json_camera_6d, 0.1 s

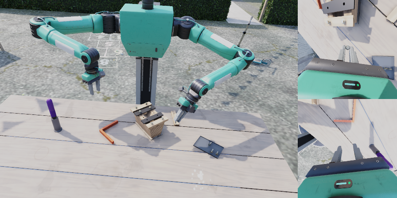R -302 -47 1144, -4 81 59, -56 47 -68, 37. L 155 111 1108, -50 82 27, 76 27 59, 14. Base. Camera 1659, 4 -81 -59
{"right": {"position": [-0.302, -0.047, 1.144], "rotation": [0.829, 0.356, -0.431, -0.558, 0.472, -0.682], "gripper": 0.037}, "left": {"position": [0.155, 0.111, 1.108], "rotation": [-0.406, -0.504, 0.762, 0.763, 0.272, 0.587], "gripper": 0.014}, "base": [0.000, 0.000, 0.000]}

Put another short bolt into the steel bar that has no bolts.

{"right": {"position": [-0.302, -0.047, 1.144], "rotation": [0.829, 0.356, -0.432, -0.558, 0.473, -0.682], "gripper": 0.037}, "left": {"position": [0.110, 0.093, 1.110], "rotation": [-0.572, -0.634, 0.520, 0.636, 0.058, 0.770], "gripper": 0.000}, "base": [0.000, 0.000, 0.000]}
